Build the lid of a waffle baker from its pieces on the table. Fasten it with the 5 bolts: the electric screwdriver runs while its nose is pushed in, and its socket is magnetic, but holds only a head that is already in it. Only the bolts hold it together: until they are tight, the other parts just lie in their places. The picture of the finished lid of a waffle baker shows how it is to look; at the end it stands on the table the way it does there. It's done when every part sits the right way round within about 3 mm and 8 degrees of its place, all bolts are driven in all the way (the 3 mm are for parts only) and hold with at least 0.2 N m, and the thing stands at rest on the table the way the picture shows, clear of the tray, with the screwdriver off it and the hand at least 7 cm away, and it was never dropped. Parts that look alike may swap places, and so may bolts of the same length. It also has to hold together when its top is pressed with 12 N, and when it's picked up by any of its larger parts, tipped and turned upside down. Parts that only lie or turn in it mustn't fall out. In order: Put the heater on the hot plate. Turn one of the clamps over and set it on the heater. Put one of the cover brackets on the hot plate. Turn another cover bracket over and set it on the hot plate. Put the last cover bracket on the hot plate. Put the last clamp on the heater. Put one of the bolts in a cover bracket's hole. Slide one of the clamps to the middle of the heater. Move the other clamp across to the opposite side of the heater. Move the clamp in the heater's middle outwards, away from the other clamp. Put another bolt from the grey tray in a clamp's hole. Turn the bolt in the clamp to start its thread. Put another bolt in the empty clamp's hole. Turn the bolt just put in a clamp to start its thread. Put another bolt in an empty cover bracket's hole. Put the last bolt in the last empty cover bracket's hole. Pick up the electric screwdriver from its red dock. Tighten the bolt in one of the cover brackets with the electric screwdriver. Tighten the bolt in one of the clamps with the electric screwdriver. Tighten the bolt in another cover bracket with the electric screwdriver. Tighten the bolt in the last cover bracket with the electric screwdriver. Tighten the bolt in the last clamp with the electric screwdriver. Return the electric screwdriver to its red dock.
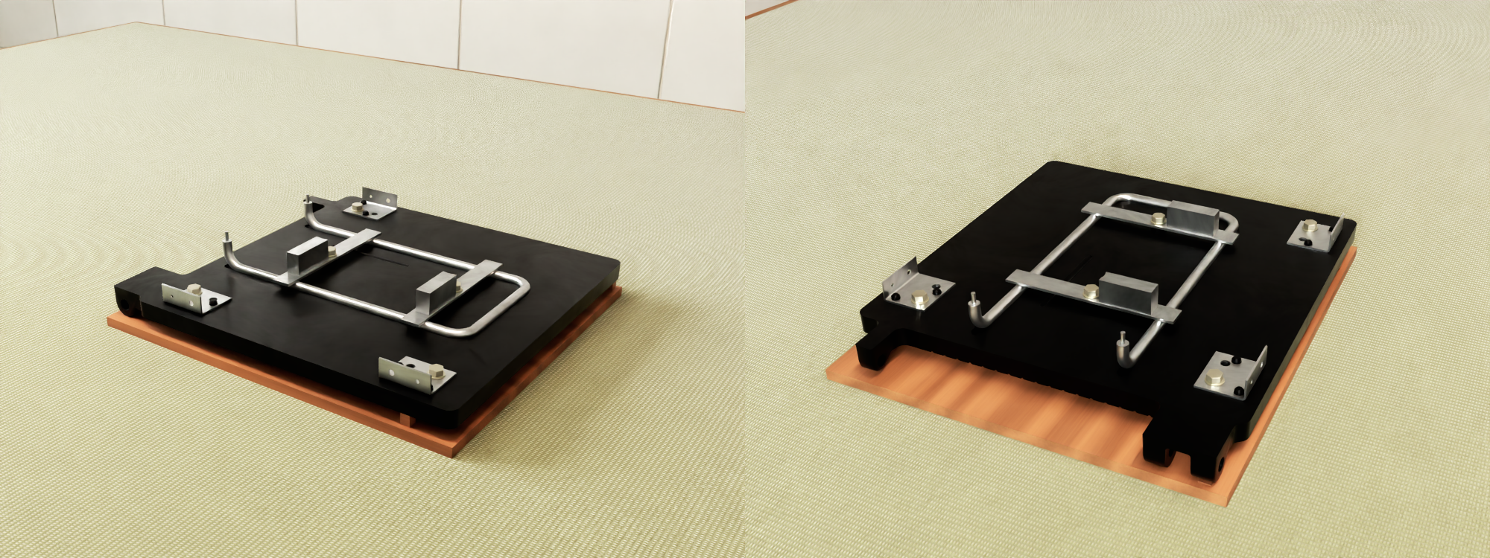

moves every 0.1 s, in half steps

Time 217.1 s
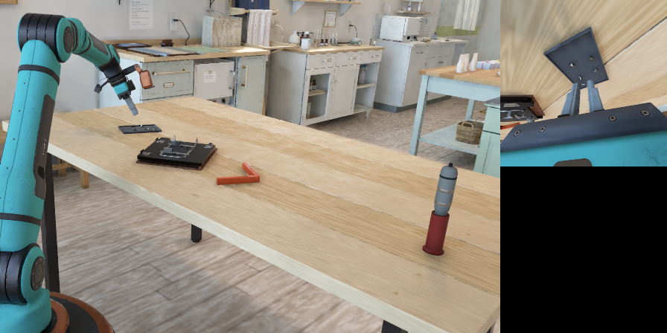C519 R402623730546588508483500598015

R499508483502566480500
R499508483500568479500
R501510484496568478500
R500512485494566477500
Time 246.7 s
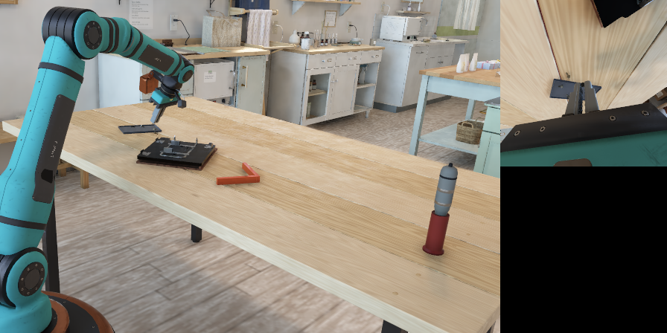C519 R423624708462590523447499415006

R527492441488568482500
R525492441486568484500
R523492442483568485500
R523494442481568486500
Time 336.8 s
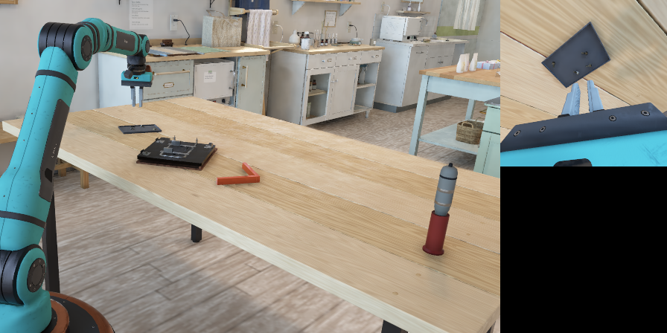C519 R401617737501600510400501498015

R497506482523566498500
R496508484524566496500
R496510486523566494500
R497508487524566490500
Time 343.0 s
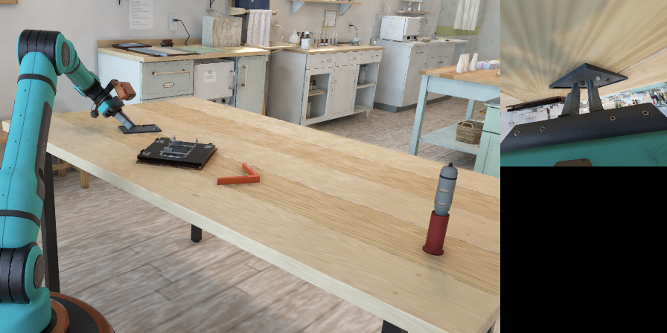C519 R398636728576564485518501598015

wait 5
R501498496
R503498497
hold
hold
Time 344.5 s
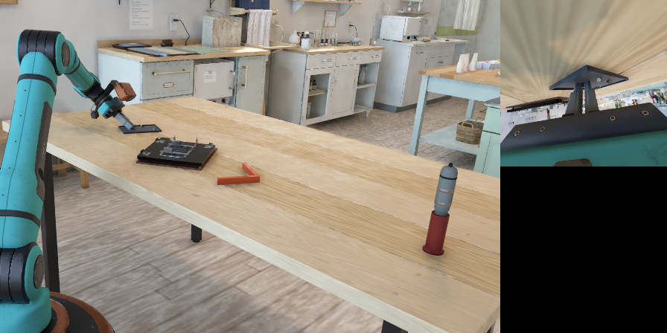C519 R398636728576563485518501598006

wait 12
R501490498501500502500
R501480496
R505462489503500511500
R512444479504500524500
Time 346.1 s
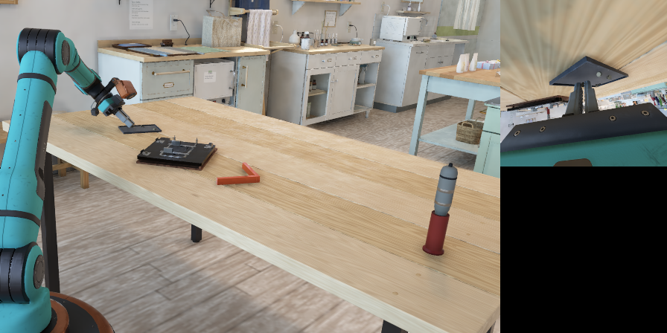C519 R399633727574566486518501598006

R528440458507500535500
R546446434508500544500
R556462412508500544500
R559472400508500544500
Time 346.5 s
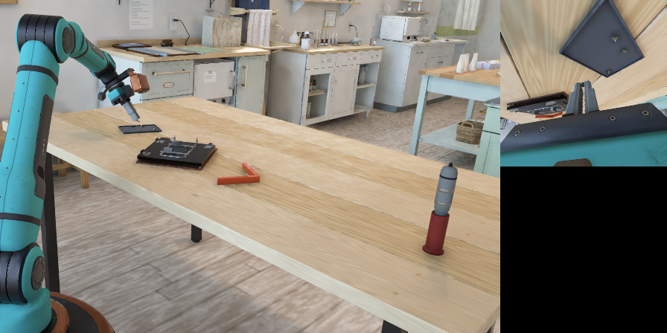C519 R407625715555583489518501598006

R560482398507500541500
R562486399508498540500
R564488398506498539500
R565488396506500539500
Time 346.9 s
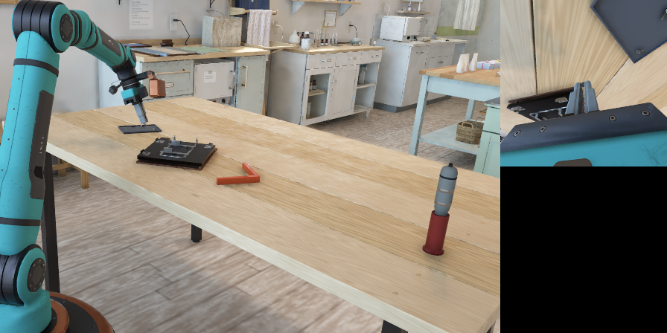C519 R417623698533594494517501599006

R565488396506500539500
R563490395506500537500
R565490394506500537500
R567490394506500537500
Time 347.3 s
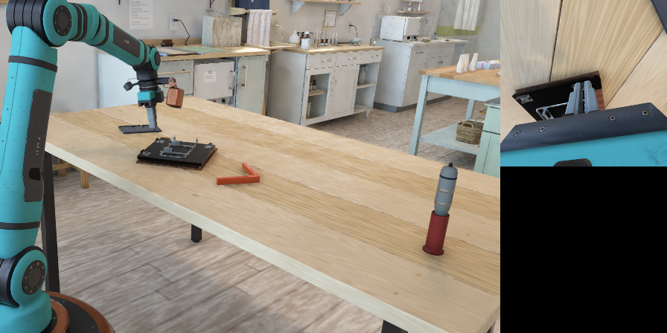C519 R429622679510599498517501599006

R569490395506500539500
R569490395506498539500
R567490396506498539500
R565488396506498537500
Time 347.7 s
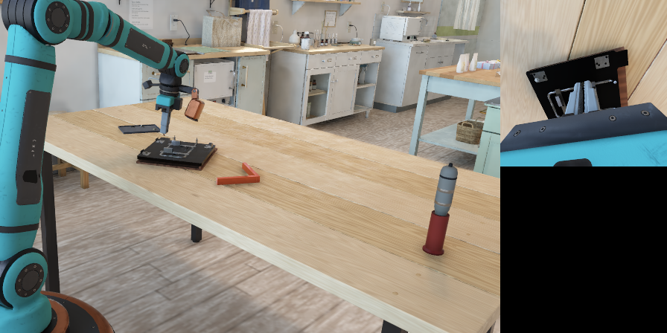C519 R441621661486599502516500599006

R561492403507500535500
R555500409505500535500
R545514428503500532500
R534524445503498528500
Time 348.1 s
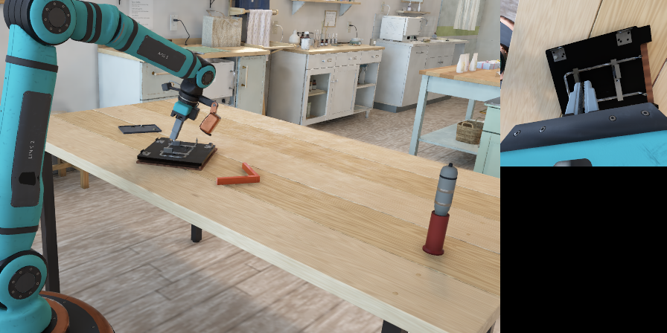C519 R450621647466594505515500599006

R521530464502498521500
R512530480502500515500
R505520491
R501510496
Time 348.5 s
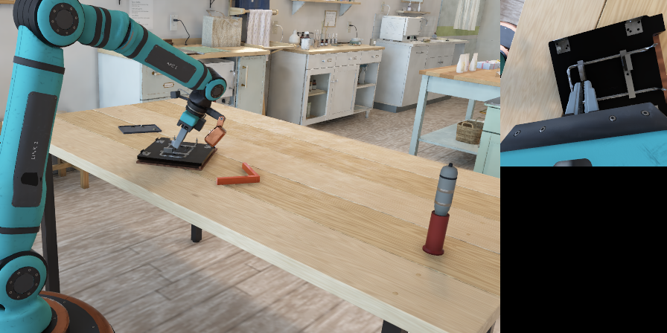C519 R452626643458590506515500599006

hold
hold
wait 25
R498502499
R498504499
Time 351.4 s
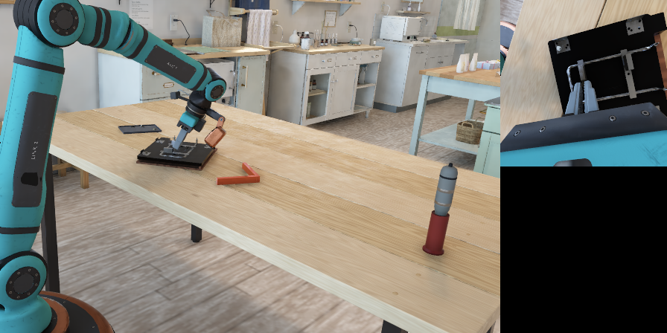C519 R452627643458590506515500599006

R498506499
R500504500
R500502500
R500502500
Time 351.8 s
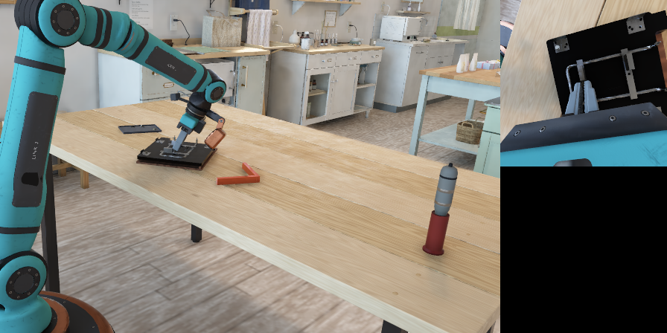C519 R452628643458590506515500599006

R500502500
R500504500
hold
R499498498
hold
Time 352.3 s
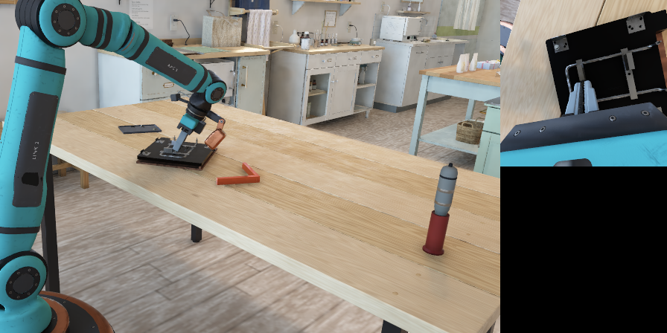C519 R452628643457590506515500599006

hold
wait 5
R500500500
hold
hold
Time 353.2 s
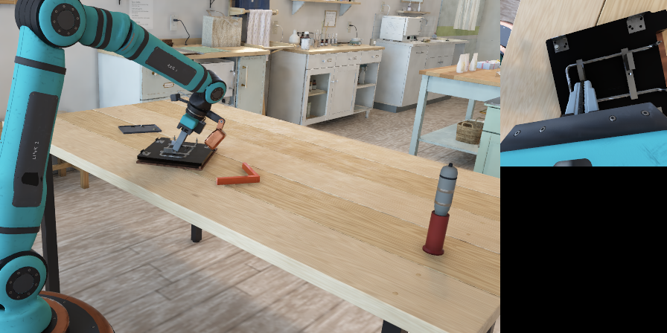C519 R452628643458590506515500599006

hold
R500500500
hold
R498500501
R496500499
R497500497
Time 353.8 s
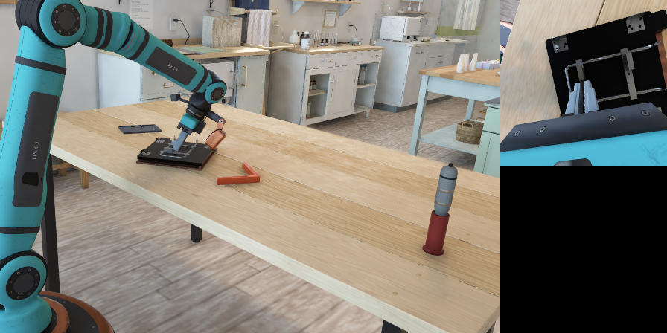C519 R452628644458590506515500599006

R497500495
R500500494
hold
R501500496
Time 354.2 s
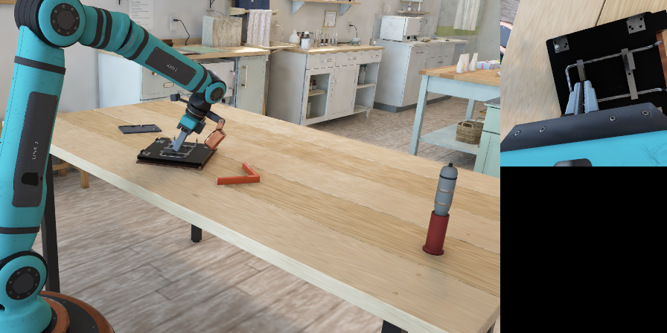C519 R452628643458590507515500599006

hold
R500500500
R500502500
R500506500
R498508499
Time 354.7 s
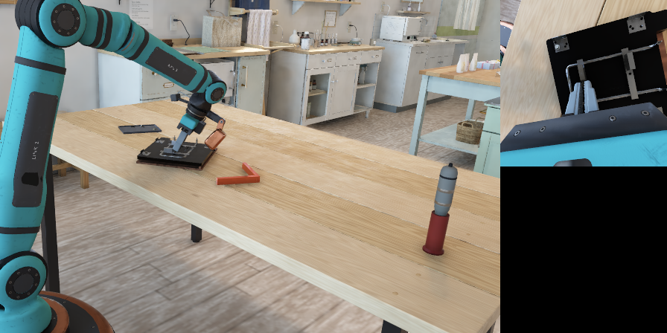C519 R452628643457590506515500599006

hold
R499498498
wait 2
R498498499500500500500
hold
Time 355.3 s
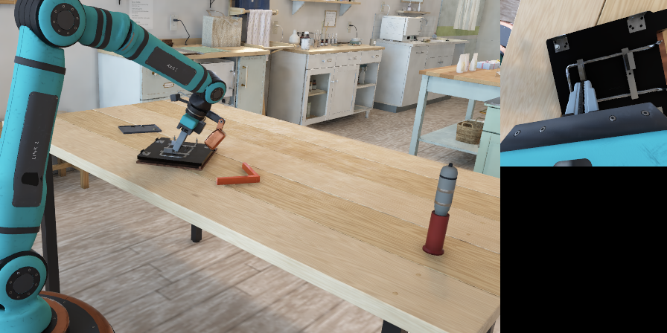C519 R452629643458590506515500599006

hold
hold
R501498498
hold
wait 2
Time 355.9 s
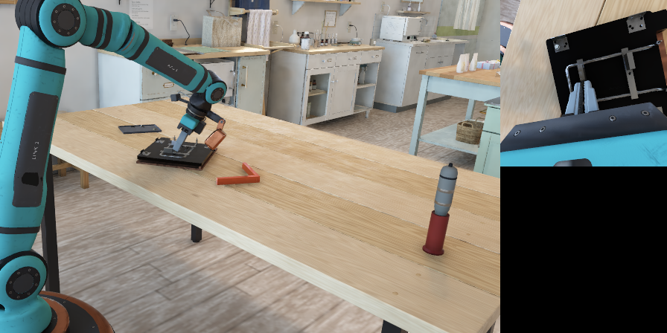C519 R452629643457590506515500599006

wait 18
R498498499
hold
R500500500
hold
R502500501
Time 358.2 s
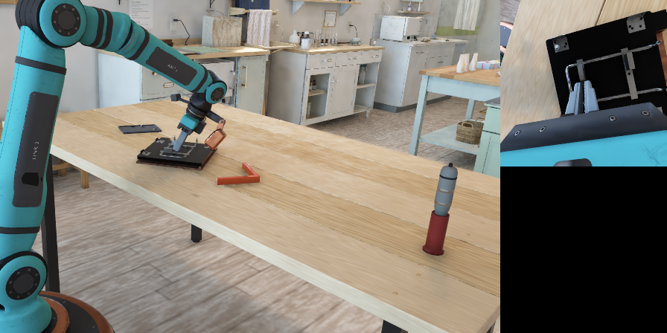C519 R452629643457590506515500599006

hold
R499500502
R496500501
hold
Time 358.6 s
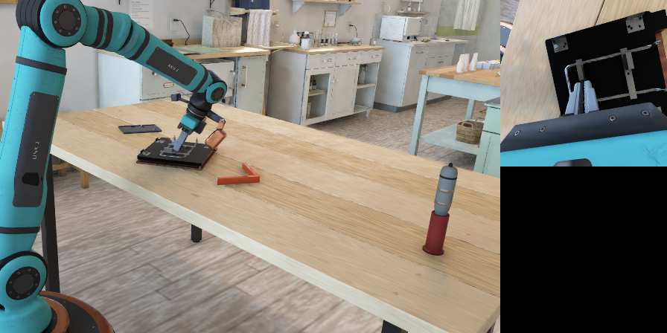C519 R452629644457590506515500599006

R494500498
R495500496
hold
R497500495
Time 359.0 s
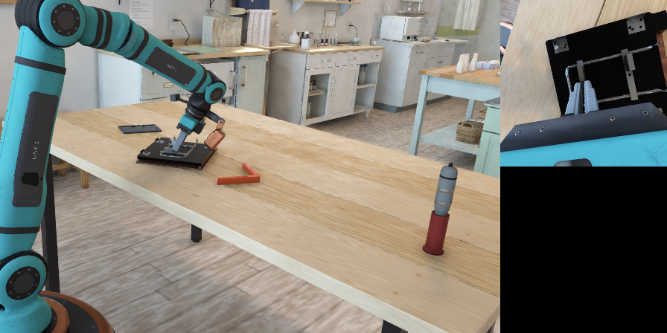C519 R452629644457590506515500599006

R502500494
R504498495
hold
hold
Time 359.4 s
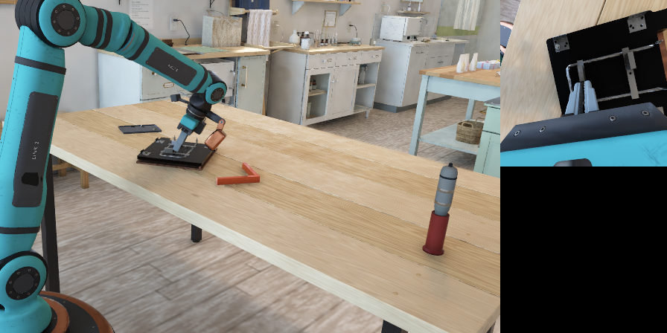C519 R452629643457590506515500599006

R498500501
R498502501
R498506501
R498508499
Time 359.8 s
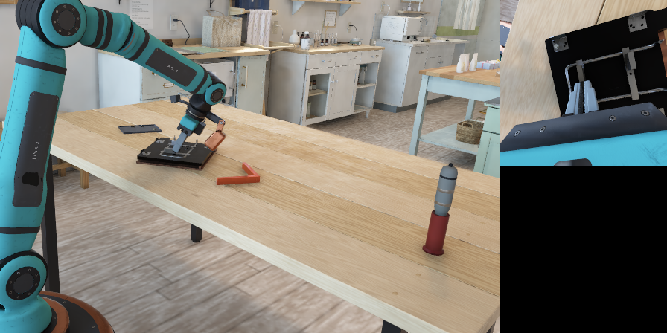C519 R452630643457590506515500599006

hold
R499502498
hold
R498502499
hold
hold
R499502498
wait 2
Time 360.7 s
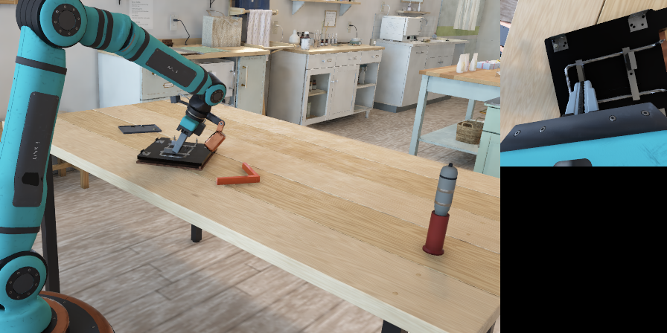C519 R452630643457590506515500599006

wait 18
R498502499
R496500501
hold
hold
hold
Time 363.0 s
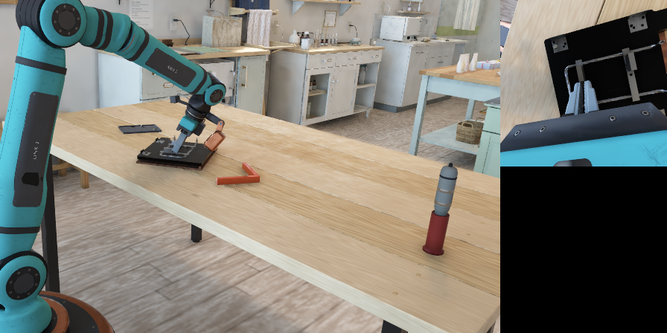C519 R452630644457590506515500599006

R498498499
R498498501
R496498501
R496498499
R499498498
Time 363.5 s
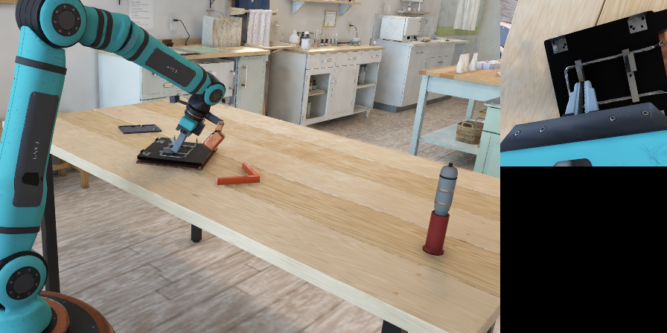C519 R451630644457590506515500599006

hold
hold
R500498500
hold
hold
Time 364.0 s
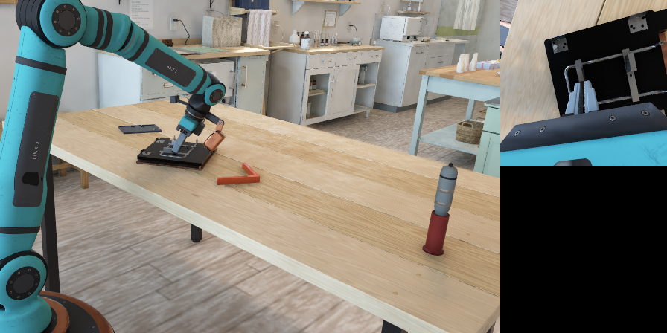C519 R451630644457590506515501599006

hold
hold
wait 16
R501498498500500500514
R501498498500500500508
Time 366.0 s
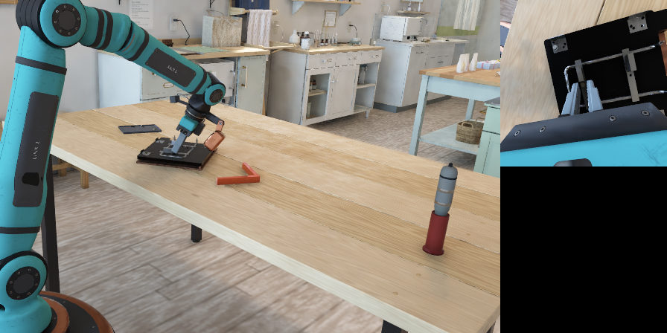C519 R451630644457590506515500599020

hold
hold
R498498499501500498500
R502496499499498487500
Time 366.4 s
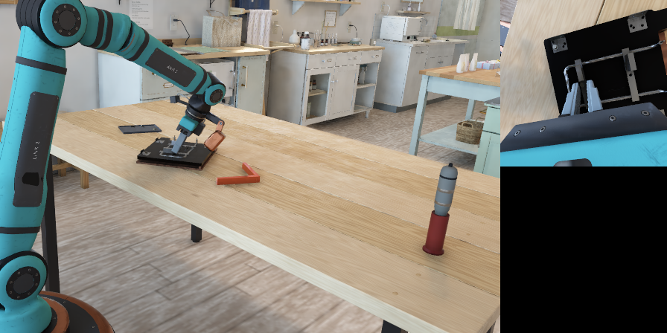C519 R452630644458591506515500599014

R505494497497494474500
R507494498497486460500
R504494499497480453504
R504496499497476453500
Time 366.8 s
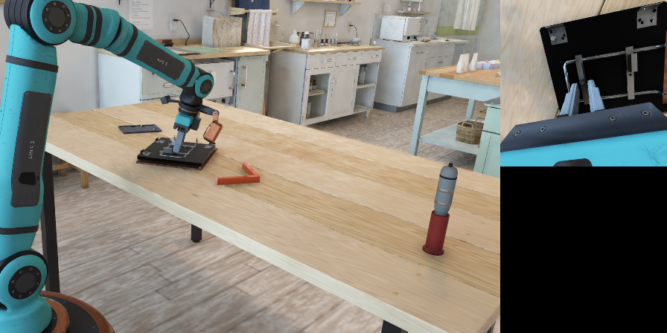C519 R453630644479598501507500600018

R502498501497476458500
R502498501499480466500
R502498501500486477500
R502496501501492488500
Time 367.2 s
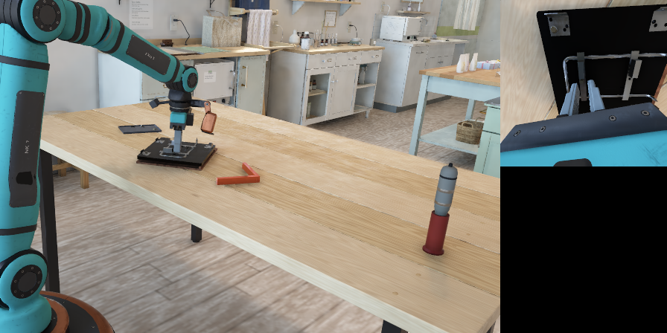C519 R453630644498600499495501600018

R501498498502496494503
hold
R499498498500500500494
R499498498500500500500
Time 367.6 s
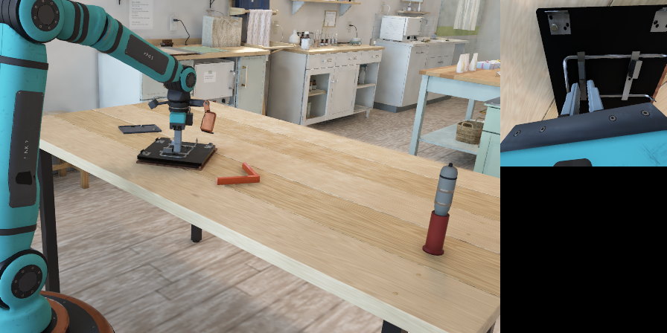C519 R453630644500600499494501600015

hold
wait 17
R499498498
R495498496
hold
